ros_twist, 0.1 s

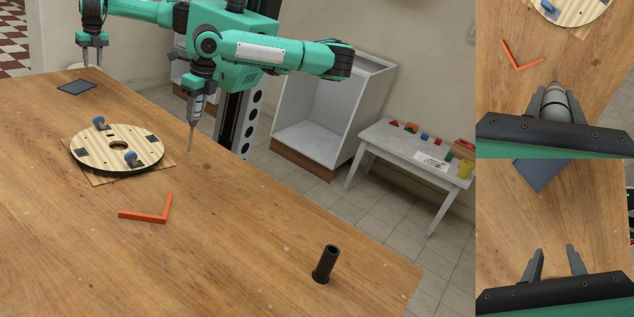R 494 -298 182, -1 1 -100, -98 17 1, 40. L 580 347 278, 1 -1 -100, -99 -14 0, 35. Base. Camera 1305 999 752, -71 -47 -52, -63 75 19

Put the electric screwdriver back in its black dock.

right_twist: {linear: {x: 0.000, y: 0.000, z: 0.000}, angular: {x: 0.00, y: 0.00, z: 0.00}}
right_gripper: {position: 0.040}
left_twist: {linear: {x: -0.014, y: 0.231, z: 0.016}, angular: {x: 0.01, y: 0.07, z: 0.11}}
left_gripper: {position: 0.000}
cmd_vel: {linear: {x: 0.000, y: 0.000}, angular: {z: 0.00}}
